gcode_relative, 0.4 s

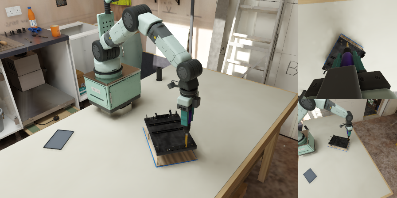R 587 -116 222, 1 0 -100, 12 -99 0, 34. Camera 1074 -875 838, -59 64 -50, 75 66 -3

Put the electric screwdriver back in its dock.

G91 G1 X-12.2 Y13.5 Z27.9 A0.0 B0.0 C1.5 S0.0
